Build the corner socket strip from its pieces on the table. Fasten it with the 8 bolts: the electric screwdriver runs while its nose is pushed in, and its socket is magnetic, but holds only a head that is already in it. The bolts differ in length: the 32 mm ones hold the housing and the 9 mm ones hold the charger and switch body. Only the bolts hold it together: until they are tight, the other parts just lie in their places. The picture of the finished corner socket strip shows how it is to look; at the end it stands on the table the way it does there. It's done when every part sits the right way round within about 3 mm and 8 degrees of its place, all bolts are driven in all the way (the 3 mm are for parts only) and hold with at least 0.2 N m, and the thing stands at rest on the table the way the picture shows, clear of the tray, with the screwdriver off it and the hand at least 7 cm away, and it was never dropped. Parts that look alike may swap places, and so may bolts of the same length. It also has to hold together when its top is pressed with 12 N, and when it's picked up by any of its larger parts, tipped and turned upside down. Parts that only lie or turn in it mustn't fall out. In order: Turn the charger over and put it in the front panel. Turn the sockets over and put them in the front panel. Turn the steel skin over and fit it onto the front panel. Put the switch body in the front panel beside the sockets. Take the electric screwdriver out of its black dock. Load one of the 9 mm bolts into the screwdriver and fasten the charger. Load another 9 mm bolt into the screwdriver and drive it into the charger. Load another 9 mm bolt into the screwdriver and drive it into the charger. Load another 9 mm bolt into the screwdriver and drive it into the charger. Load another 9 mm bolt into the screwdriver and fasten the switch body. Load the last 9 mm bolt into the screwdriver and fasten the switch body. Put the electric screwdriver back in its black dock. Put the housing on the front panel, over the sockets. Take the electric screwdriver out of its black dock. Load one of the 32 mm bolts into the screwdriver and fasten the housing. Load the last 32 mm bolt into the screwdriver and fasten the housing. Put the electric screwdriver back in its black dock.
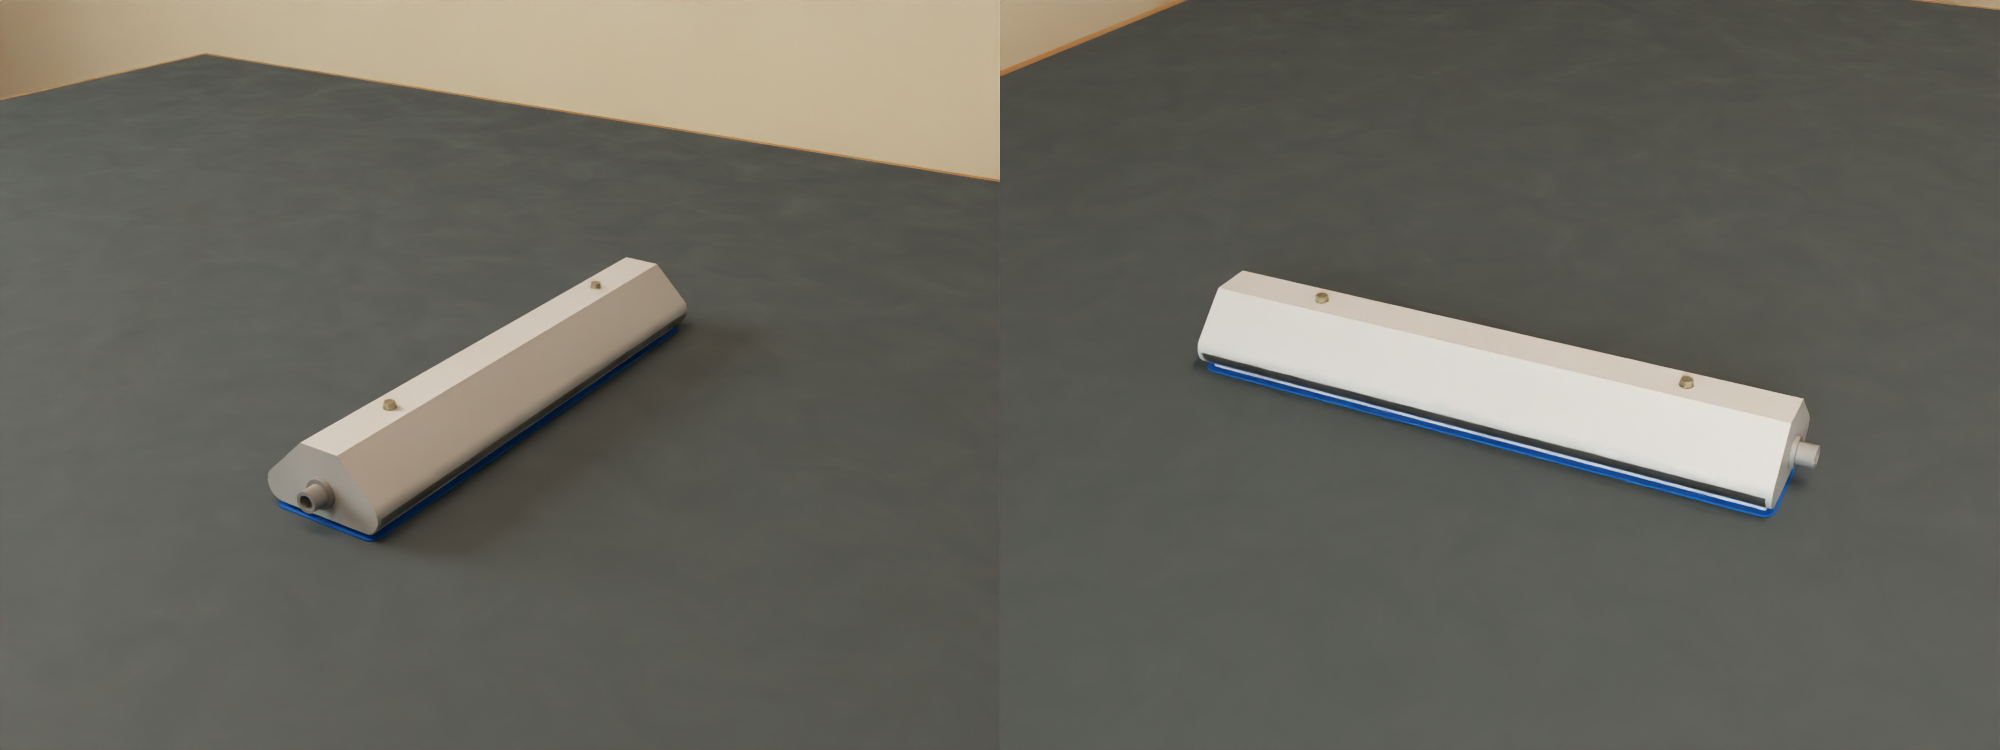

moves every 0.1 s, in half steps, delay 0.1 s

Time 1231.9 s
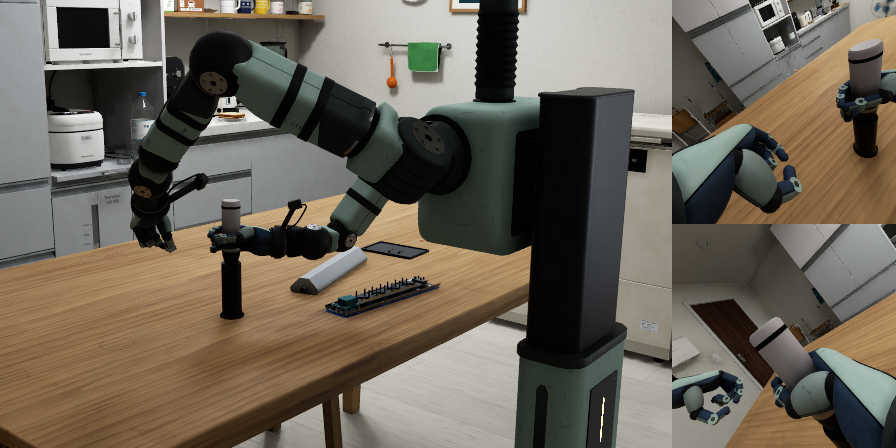C513 R442598648434496425425498566000t513541599i519545603m504531597r490539599e536557685 L424598625529593524564500424002t514471590i515450591m506463562r491466555e463511550

Rt500471505i500520502m499531507r499520502
R502498501t499469504i498522501m500525506r500517502
Rt500482502i499515501m499519503r500515502
Rt500489500i499510500m500513501r500514501
Rt500492500i500509500m500513501r500514500
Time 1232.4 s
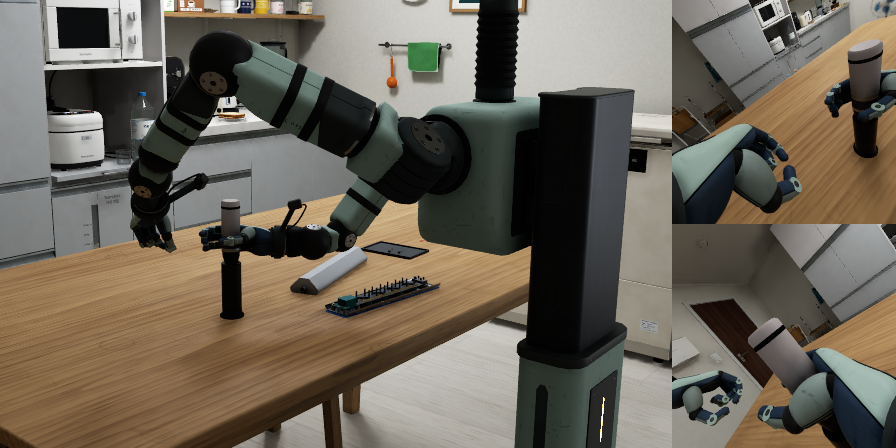C513 R442598648434496425425498566043t512510604i518569605m504562604r490562602e536558685 L424598625529593524564500424002t514471590i515450591m506463562r491466555e463511550

Rt500491500i500510500m500512500r500513500
Rt500489500i500509500m500512500r500512500
Rt500489500i500510500m500511500r500511500
Rt500490499i500508499m500511500r500509500
Rm500508500r500508500
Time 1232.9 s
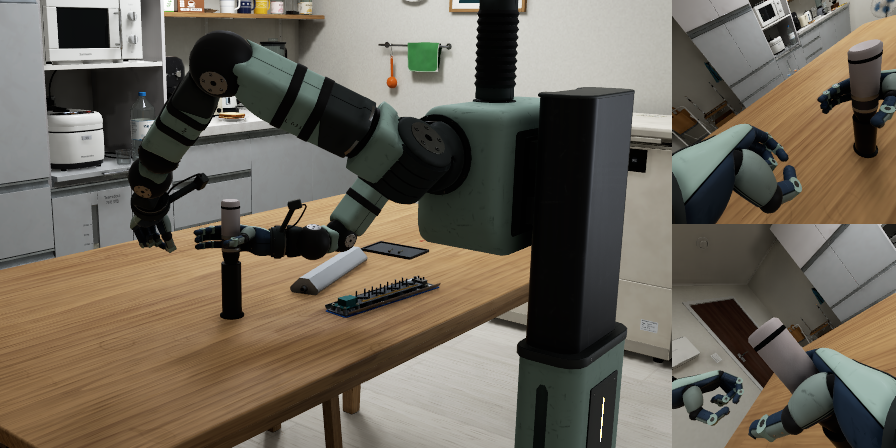C513 R442598648434496425425498566075t512496604i518584605m504581605r489582603e536558685 L424598625529593524564500424002t514471590i515450591m506463562r491466555e463511550

hold
hold
R504498500
R507498504
R511498509
R515500513
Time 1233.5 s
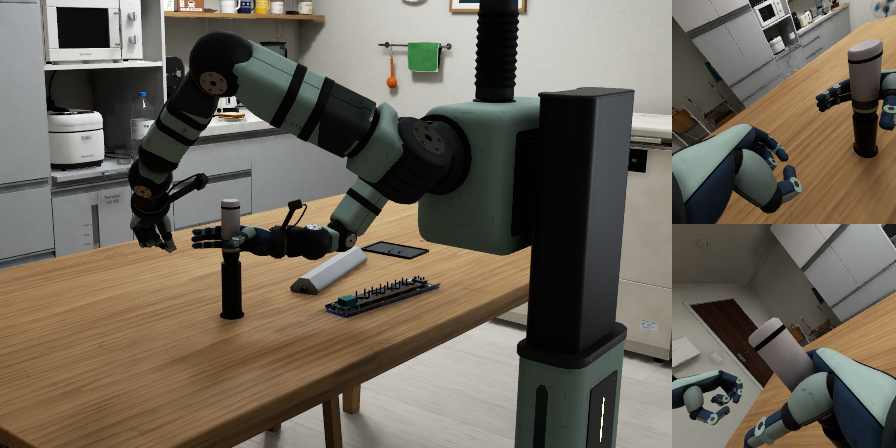C513 R443598648434496425425498566081t512490603i518589604m504589605r489590603e536557685 L424598625529593524564500424002t514471590i515450591m506463562r491466555e463511550

R524500523
R532500532
R544500545
R552502554
R555500561
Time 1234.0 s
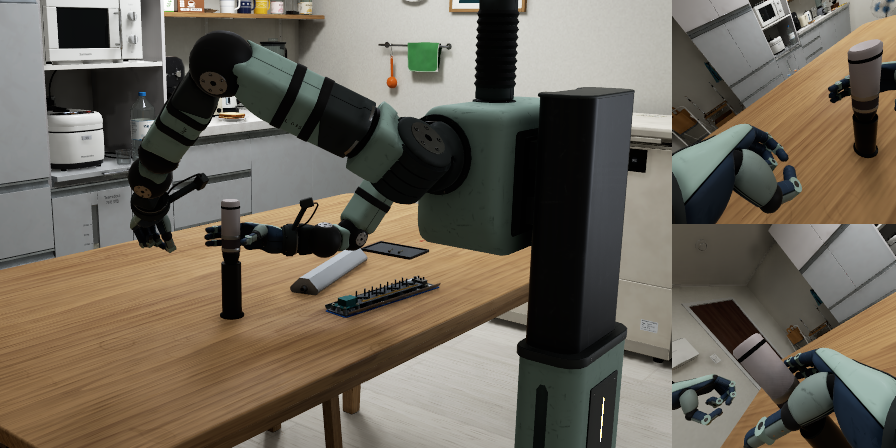C513 R449599655434497425425498566081t512490603i518589604m504589605r489590603e540556690 L424598625529593524564500424002t514471590i515450591m506463562r491466555e463511550

R557500562
R550500553
R541498541
R525498525
hold
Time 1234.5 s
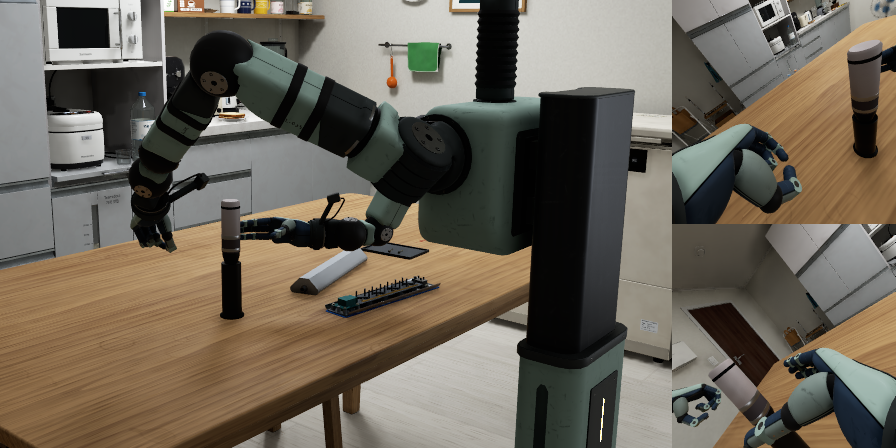C513 R462599670434496425425498566081t512490603i518589604m504589605r489590603e549554698 L424598625529593524564500424002t514471590i515450591m506463562r491466555e463511550

hold
hold
hold
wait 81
R505494503i500498501r500498500
R509480509503500499500t500505501i500496501m500498500
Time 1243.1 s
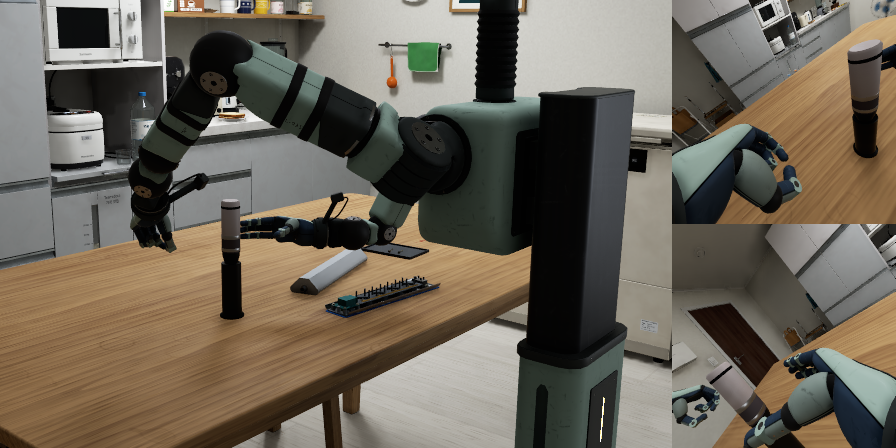C513 R463599671434496425425498566081t512490603i518589604m504589605r489590603e550554699 L424598625529593524564500424002t514471590i515450591m506463562r491466555e463511550

R515472518507498495500t500510502i500493502m500497500
R524478532517496486500t500501500i500499500m500498500
R530488544522494480500i500503499
R533498551526492478500t500495499m500501500
R533504551529492477500
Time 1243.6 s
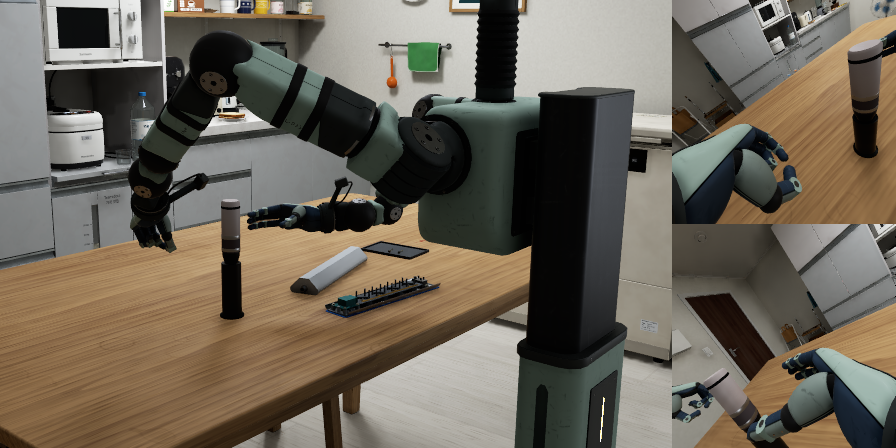C513 R467595678436510423423497564080t512494604i518585605m504587605r489588603e554542702 L424598625529593524564500424002t514471590i515450591m506463562r491466555e463511550

R533506551530492475500
R532506550530492475500
R533506548531492478500
R533506548531492478500
R534506546531492478500
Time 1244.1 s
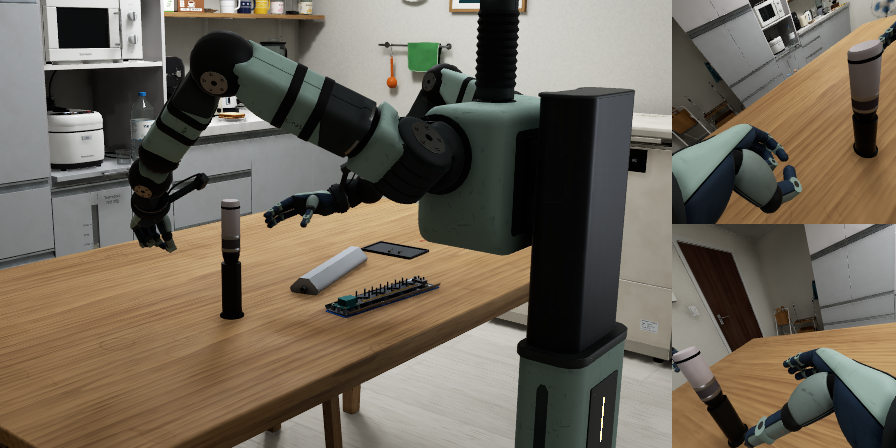C513 R475598692447543427418498557081t512491604i518588604m504588605r489588603e558527702 L424598625529593524564500424002t514471590i515450591m506463562r491466555e462511550

R534506546531492478500
R531508547532492479500
R530510549531492481500
R529512546531492481500
R530516544531492481500
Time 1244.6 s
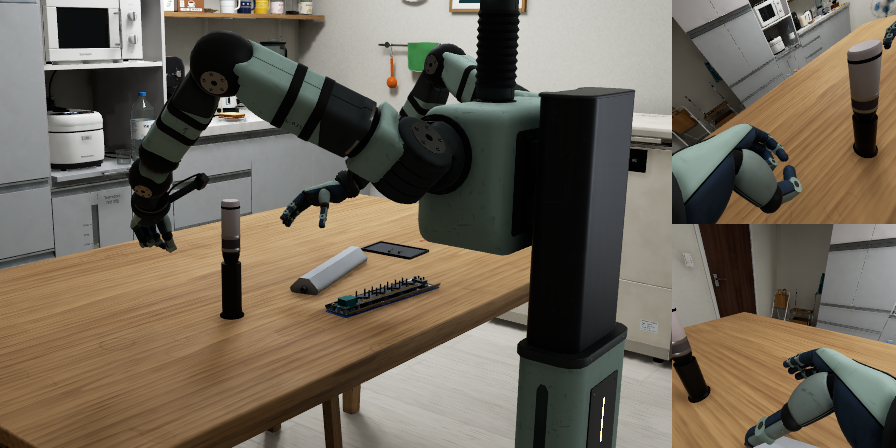C513 R484602705463571440414498551081t512491604i518588604m504588605r489588603e558517699 L424598625529593524564500424002t514471590i515450591m506463562r491466555e463511550

R530518544533492482500
R531522543533492482500
R530524540533492482500
R529530539533494482500
R524536534535494483500
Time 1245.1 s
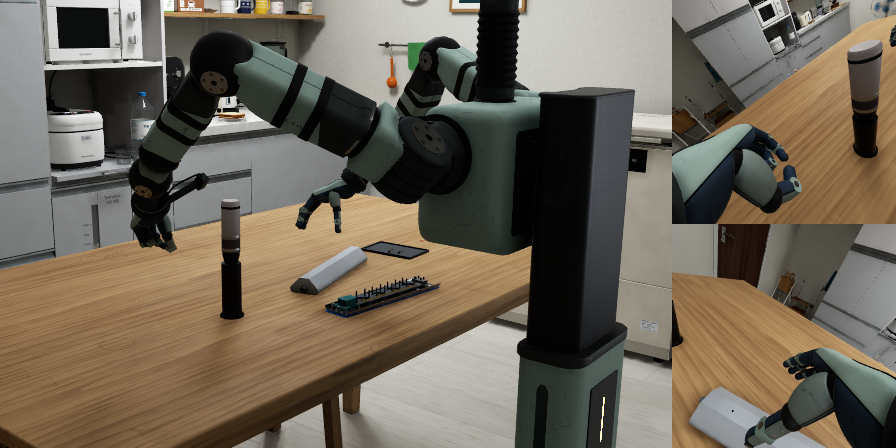C513 R492608718481590462410499544081t512491604i518588604m504588605r489588603e554514694 L424598625529593524564500424002t514471590i515450591m506463562r491466555e463511550

R521542528534492485500
R517544523531492485500
R514542517525494489500
R510540510513498493500
R508532507
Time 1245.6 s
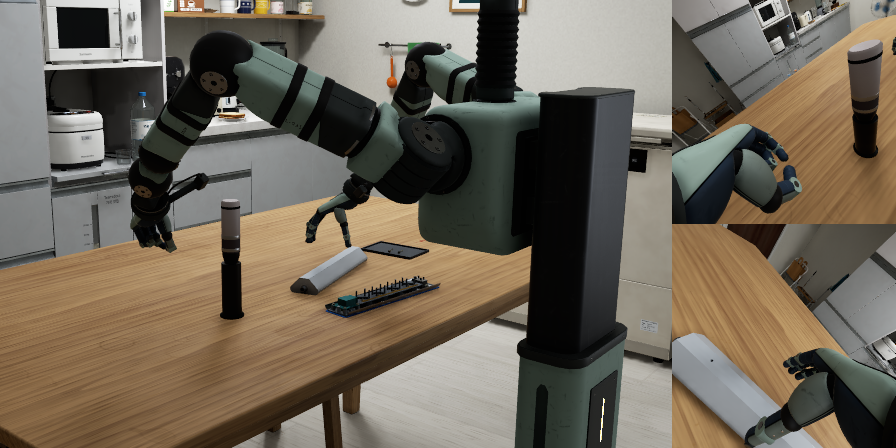C513 R497619726495599488407500538081t512491604i518588604m504588605r489588603e547517690 L424598625529593524564500424002t514471590i515450591m506463562r491466555e463511550

R505518503
hold
hold
hold
R501498498
hold
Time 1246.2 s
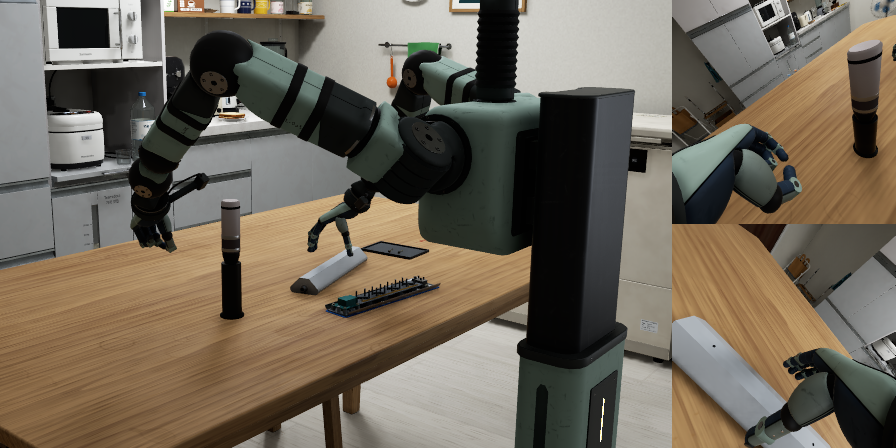C513 R498624727496599490407500538081t512491604i518588604m504588605r489588603e546521691 L424598625529593524564500424002t514471590i515450591m506463562r491466555e463511550

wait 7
R503500499
R502512497
R503526495
R503538495501502498500
R505544496
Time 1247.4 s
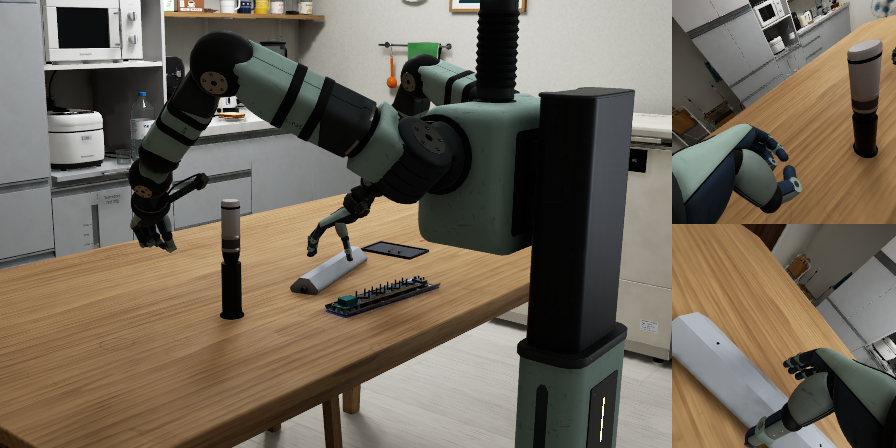C513 R498628726496599490407500538081t512491604i518588604m504588605r489588603e546523691 L424598625529593524564500424002t514471590i515450591m506463562r491466555e463511550

R503540495
R501530494
R500516496
hold
hold
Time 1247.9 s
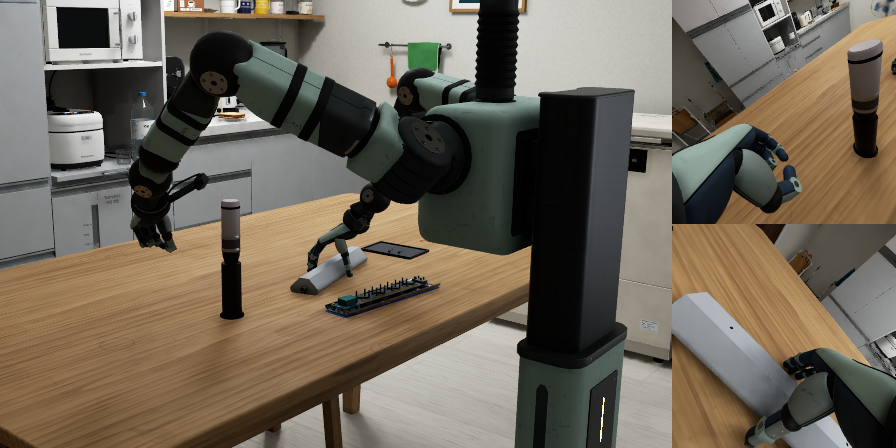C513 R498636725497599490408501539081t512491604i518588604m504588605r489588603e544530692 L424598625529593524564500424002t514471590i515450591m506463562r491466555e463511550

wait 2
Rt500505501i500495501m500498500r500499500
Rt500508501i500492501m500494500r500496500
Rm500491500r500492500
Rt500505500i500495500m500490500r500490499
Rt500503500i500496500m500495500r500496500
R503500499t500504500i500496500m500496500r500497500
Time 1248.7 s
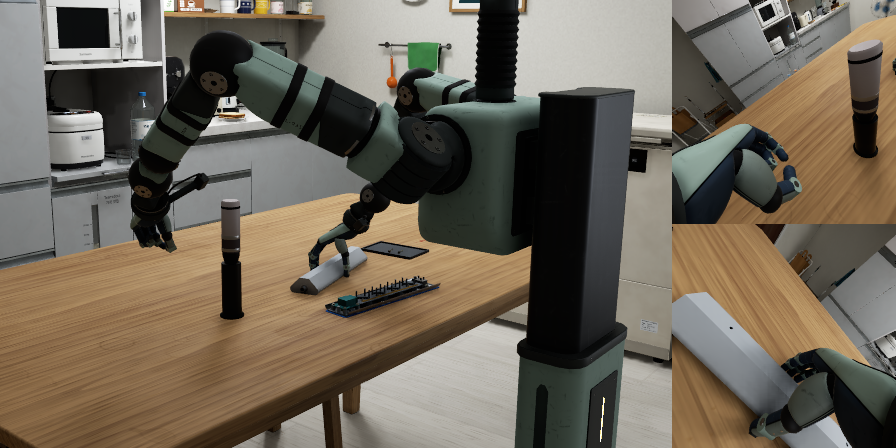C513 R498636725497599490408501539069t513499605i518580606m504581605r489582603e544530692 L424598625529593524564500424002t514471590i515450591m506463562r491466555e463511550

Rt500501500i500499500m500499500r500495500
Rt500505500i500498500m500498500
Rt500510501i500495501m500497500r500499500
Rt500512501r500499500
Rt500512500i500494500m500495500
Ri500493500
hold
hold
Ri500494500
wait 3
R503496499
R503492499
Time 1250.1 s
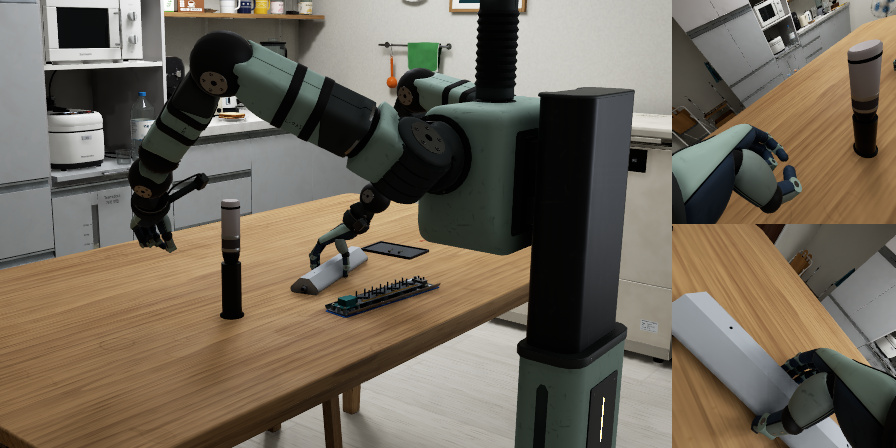C513 R498636725497599490408501538062t513502604i518576605m504577605r489577602e544530692 L424598625529593524564500424002t514471590i515450591m506463562r491466555e463511550

R503482499
R500470500
R501456498
R501442498
R501436498
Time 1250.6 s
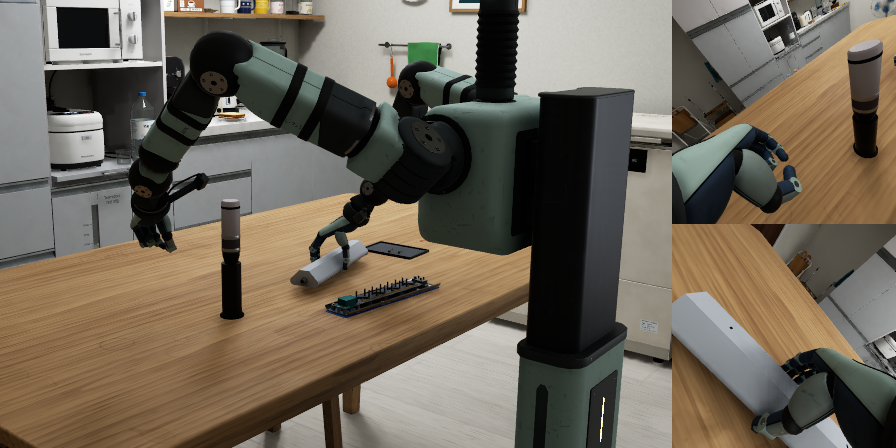C513 R498630725497599490408501539062t513502604i518576605m504576605r489577602e544525691 L424598625529593524564500424002t514471590i515450591m506463562r491466555e463511550

R501442498
R503458499
R502478501
hold
hold
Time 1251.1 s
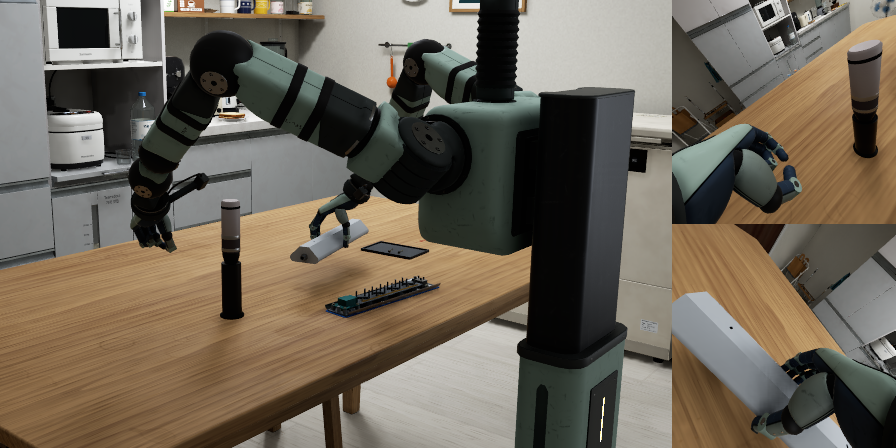C513 R498618725497599490408501539062t513502604i518576605m504576605r489577602e546515688 L424598625529593524564500424002t514471590i515450591m506463562r491466555e463511550

hold
hold
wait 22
Ri499494501
hold
hold
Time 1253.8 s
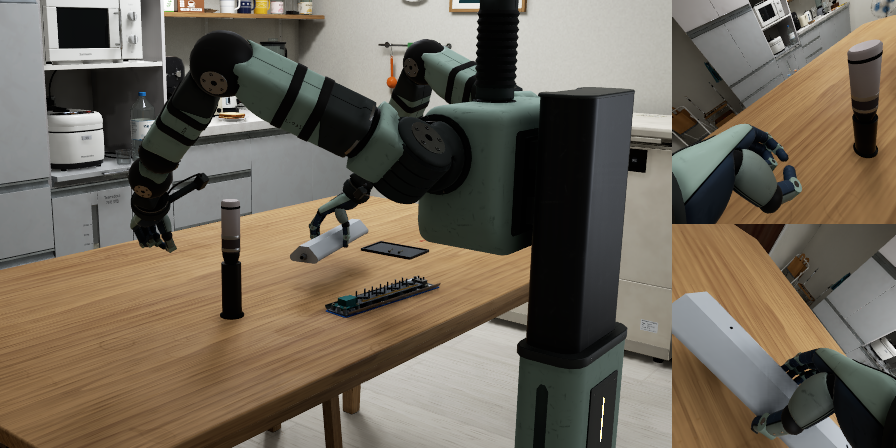C513 R498618725497599490408501539062t513502604i517576606m504576605r489577602e546515688 L424598625529593524564500424002t514471590i515450591m506463562r491466555e463511550

Ri500494500
Rr501498500
hold
hold
hold
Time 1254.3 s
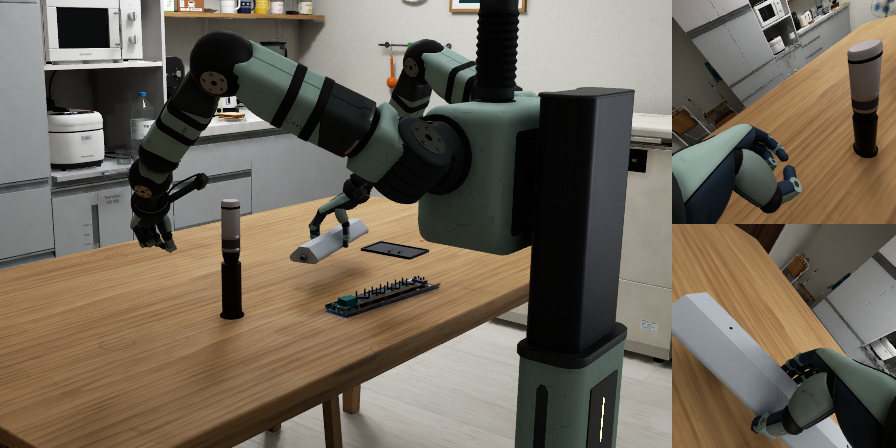C513 R498618725497599490408501539062t513502604i517576605m504576605r490577602e546515688 L424598625529593524564500424002t514471590i515450591m506463562r491466555e463511550

Rr500498500
hold
hold
hold
hold
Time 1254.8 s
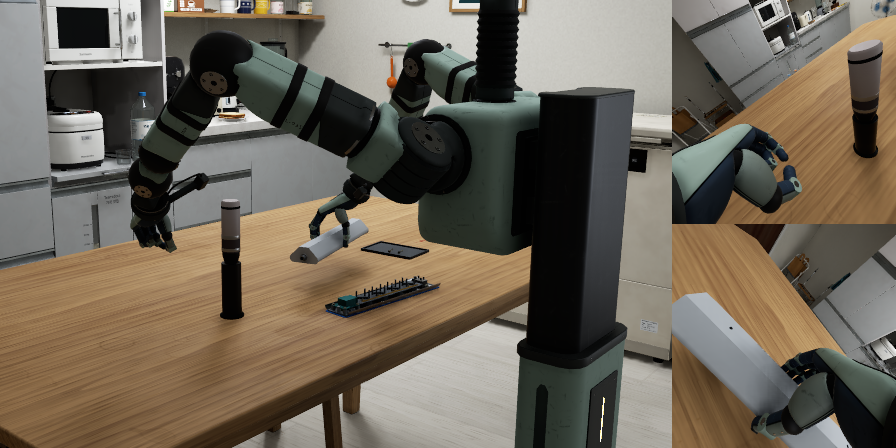C513 R498618725497599490408501539062t513502604i517576605m504576605r490577602e546515688 L424598625529593524564500424002t514471590i515450591m506463562r491466555e463511550

hold
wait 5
B498503500
B493512500
Rr499498500 B486525500
R500492491502500501500 B479537500
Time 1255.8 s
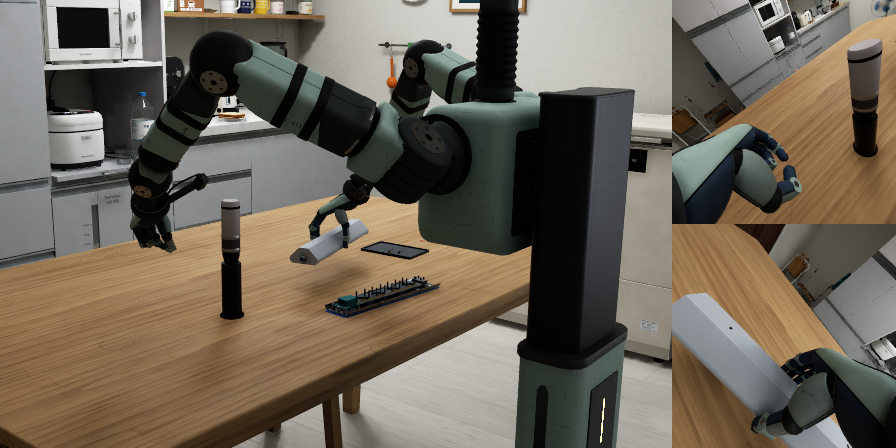C513 R497619724497599490408501539062t513502604i517576605m504576605r490577602e546515686 L424598624529593523564499424002t514471590i515450591m506463562r491466555e462511548

B474546501
R499494490 B471550501
B472549501
B475543500
B481533500
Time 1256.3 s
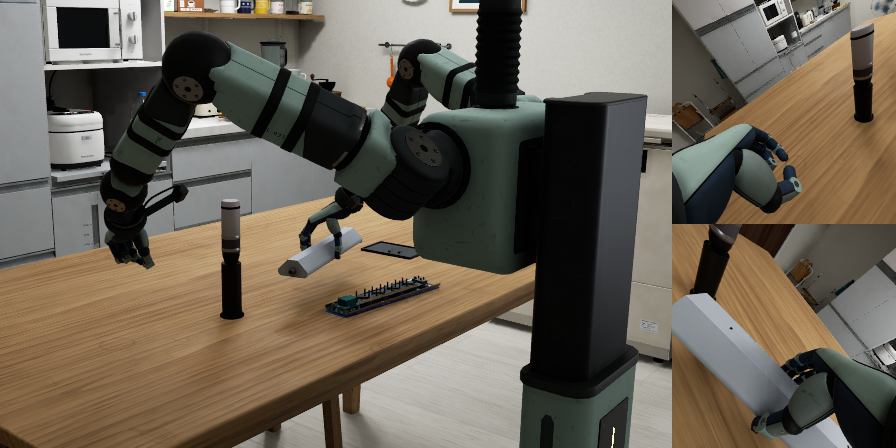C513 R492618696496600491408500538062t513502604i517576605m504576605r489576602e542515660 L420598595529593524565500424002t514471590i515450591m506463562r491466555e458511521

Rm500496499r501498500 B489520500
hold
hold
hold
hold
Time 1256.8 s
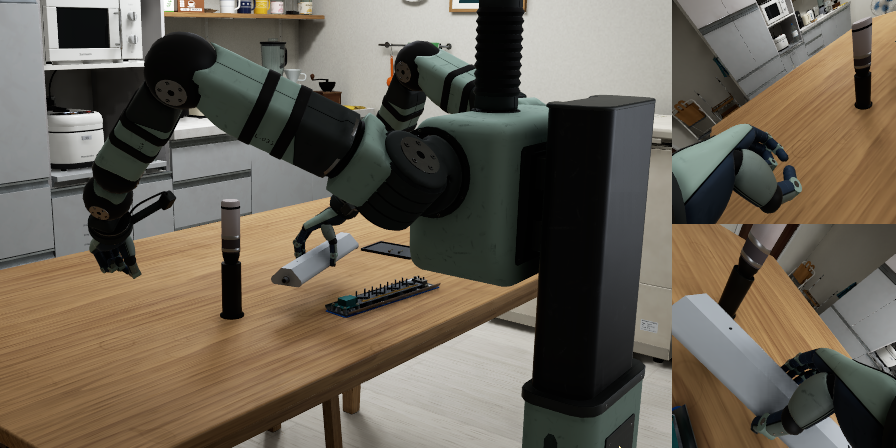C513 R491618686496599490408500538062t513501604i517576605m503576605r490576602e540516649 L418598585529593524565500424002t514471590i515450591m506463562r491466555e456511511

hold
hold
hold
hold
hold
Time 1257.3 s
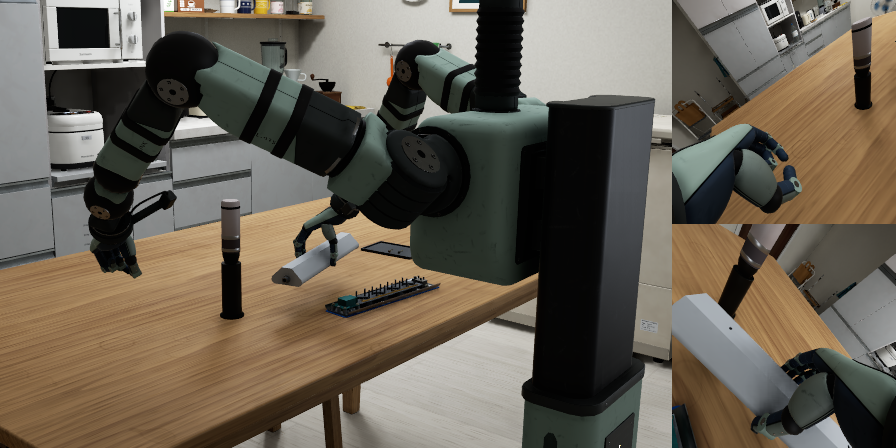C513 R491618686496599491408500538062t513501604i517576605m503576605r490576602e540515649 L418598585529593524565500424002t514471590i515450591m506463562r491466555e456511510

Rt499512500
hold
hold
hold
Rr500498501
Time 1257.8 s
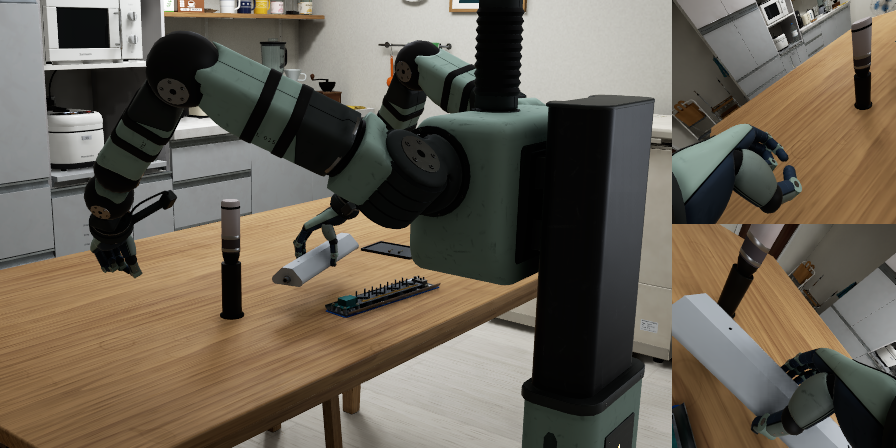C513 R491618686496599490408500538062t512501604i517576605m503576605r490576602e540515649 L418598585529593524565500424002t514471590i515450591m506463562r491466555e456511511

R503498499500498500500
R507498499500490500500
R514498499500482500500r500499500
R519500499500474500500
R522500498500468500500
